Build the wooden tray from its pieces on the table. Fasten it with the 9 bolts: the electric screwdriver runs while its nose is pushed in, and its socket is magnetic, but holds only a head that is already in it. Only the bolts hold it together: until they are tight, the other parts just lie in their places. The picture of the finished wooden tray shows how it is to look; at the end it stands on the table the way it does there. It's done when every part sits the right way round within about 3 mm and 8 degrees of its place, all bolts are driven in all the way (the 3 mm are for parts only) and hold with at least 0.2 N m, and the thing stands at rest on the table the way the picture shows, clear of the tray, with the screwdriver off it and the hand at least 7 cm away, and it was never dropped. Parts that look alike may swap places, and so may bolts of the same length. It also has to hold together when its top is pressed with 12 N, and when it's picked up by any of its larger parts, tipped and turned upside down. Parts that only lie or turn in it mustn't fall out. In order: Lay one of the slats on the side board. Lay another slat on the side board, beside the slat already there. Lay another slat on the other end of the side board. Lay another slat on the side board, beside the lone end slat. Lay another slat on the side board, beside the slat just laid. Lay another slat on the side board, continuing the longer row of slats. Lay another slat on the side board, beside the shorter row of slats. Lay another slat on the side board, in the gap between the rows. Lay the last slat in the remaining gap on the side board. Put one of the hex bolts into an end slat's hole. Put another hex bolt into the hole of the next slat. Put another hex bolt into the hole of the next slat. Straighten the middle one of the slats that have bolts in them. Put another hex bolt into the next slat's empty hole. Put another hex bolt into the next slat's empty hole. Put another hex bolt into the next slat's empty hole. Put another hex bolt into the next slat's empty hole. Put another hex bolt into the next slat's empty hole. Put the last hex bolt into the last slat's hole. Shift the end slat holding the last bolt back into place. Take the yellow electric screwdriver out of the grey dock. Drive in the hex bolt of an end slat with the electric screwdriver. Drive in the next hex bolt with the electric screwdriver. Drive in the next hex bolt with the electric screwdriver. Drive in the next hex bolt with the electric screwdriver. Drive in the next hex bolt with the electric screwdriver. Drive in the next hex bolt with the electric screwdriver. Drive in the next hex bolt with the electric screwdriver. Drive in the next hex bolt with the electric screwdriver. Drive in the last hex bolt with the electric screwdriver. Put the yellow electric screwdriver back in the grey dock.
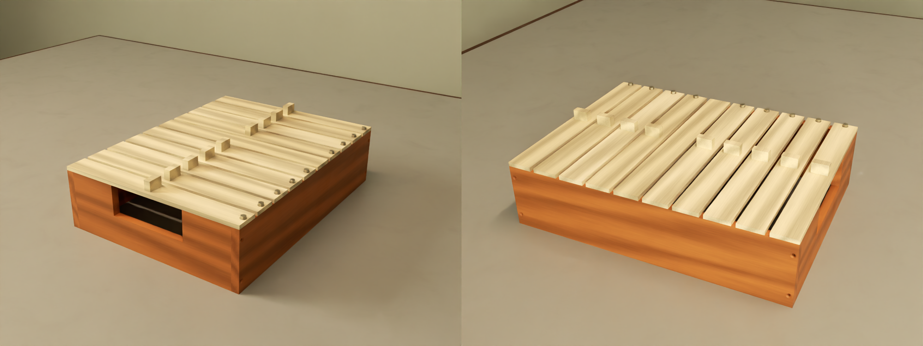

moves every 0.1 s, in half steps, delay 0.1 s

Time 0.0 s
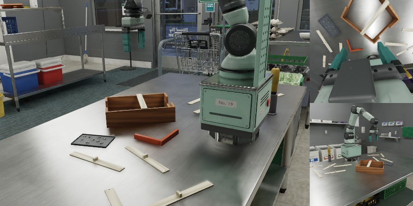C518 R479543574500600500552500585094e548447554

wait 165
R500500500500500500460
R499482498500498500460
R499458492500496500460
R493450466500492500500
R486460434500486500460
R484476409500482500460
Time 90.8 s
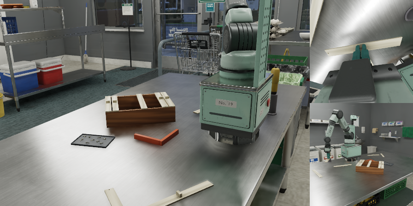C518 R599596633500600500555499416007e582464604

R427492476501434502500
R425492477499434503500
R427496476498434501500
R426498474500434500500
R428498473500436500500
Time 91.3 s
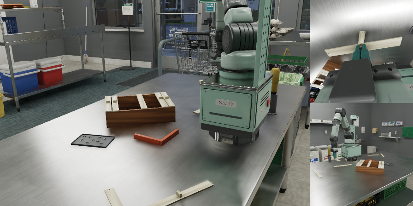C518 R581595628500600499591500458007e576460600

R428498473500436500500
R426500472500434500500
R426500472500434500500
R423498471500434500500
R424500473501434502500
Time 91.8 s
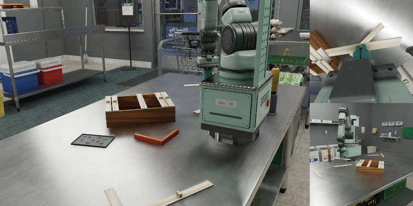C518 R560595620501600500597499522007e565458595

R424500473498434501500
R422500474498436501500
R422500474500438500500
R418498474500436500500
R415498473500436500500
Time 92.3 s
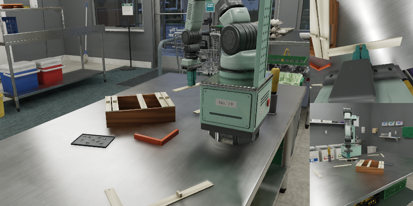C518 R542595614501600500572500569007e556459592

R413500469501438502500
R413502467501440502500
R411504468500440500500
R405506468500440500500
R406508467500444500500
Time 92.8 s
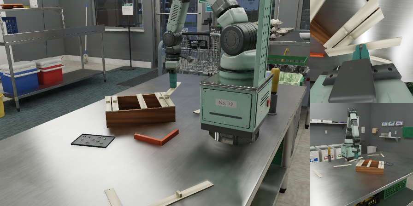C518 R515595605501600500518500598007e542462586

R413512469500452500500
R423522471500458500500e458530504
R439532478499466503500
R468538490499482503500
R485536495500492500500
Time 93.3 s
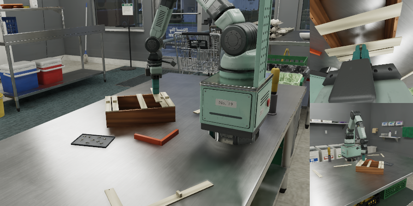C518 R498602599500600500485500599007e532469587

R497522497
hold
hold
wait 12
R501500502
R501502502
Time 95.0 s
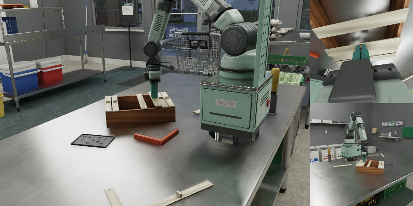C518 R498604599501600500484500599007e529471588

R499504503500498500500
R499506503
R501506502
R503506501
R500504500
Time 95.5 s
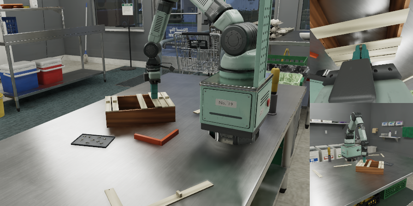C518 R498606599501600500483500598007e529473588

R500504500
R500506500
hold
R500508500
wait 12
R500506500
hold
R500504500
R499504498500502500500
R499506498
R499508498
hold
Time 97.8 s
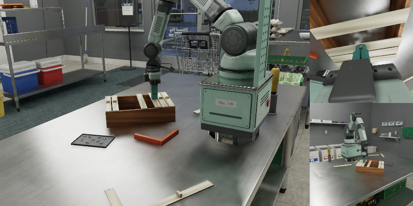C518 R498606599501600500484500599007e528473588

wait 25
R500504500
hold
R500502500500500500517
hold
hold
hold
hold
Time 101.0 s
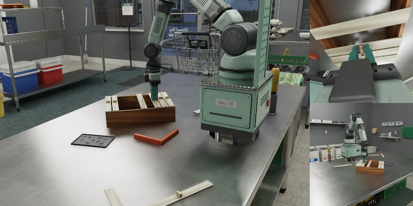C518 R498607599500600500484500599024e528473588

hold
R501488497500498500500
R501468493500496500500
R504458472500492500500
R505462439500486500500
R507474413500478500500
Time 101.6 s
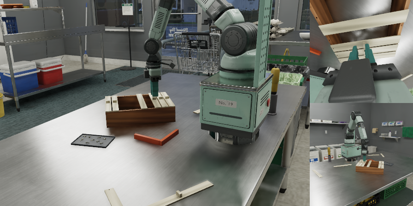C518 R498599593500600500478500598024e531467583

R510484398500474500500
R512492398500472500500
R512494393500470500500
R514498397499468498500
R513502395499466498500
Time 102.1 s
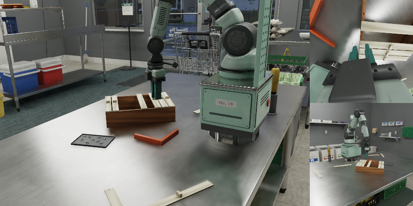C518 R501597568500600501456499590024e529462569

R512502393498464501500
R513500395498464501500
R511500396500464500500
R510500394500462500500
R510500394500460500500
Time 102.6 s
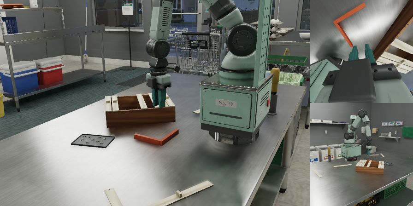C518 R503597541500600501429500571024e525460549

R512498398499460498500
R512498400499460498500
R514500397498460501500
R514502397498460501500
R512504400500460500500
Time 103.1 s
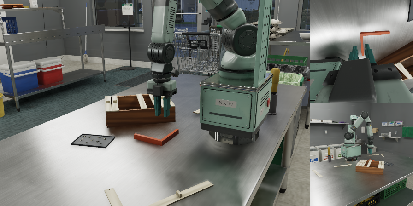C518 R506597514500600500408500540024e525460531

R512504398500460500500
R510502398500460500500
R511502400500460500500
R509502401500460500500
R510502398498462501500
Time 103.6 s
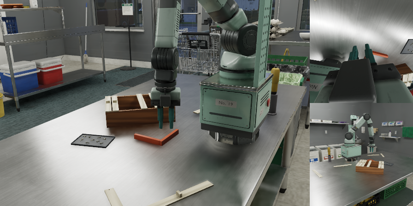C518 R509598484500600501400500501024e525465514

R511504396498464501500
R512506393499464498500
R509508392499464498500
R508508395500466500500
R509512397498468501500
